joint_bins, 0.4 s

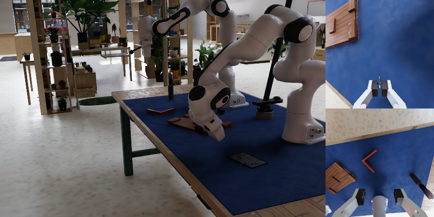R joints 0 -1 -10 120 0 61 0, 591 -454 330, 0 0 -100, -17 -99 0, 50. L joints -47 34 42 124 5 58 6, 530 328 90, -40 -47 -79, -32 88 -36, 6. Camera 1180 1678 610, -30 -92 -26, -95 32 -3

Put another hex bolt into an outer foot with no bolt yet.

128 128 128 128 128 128 128 160 144 139 149 125 121 103 87 1
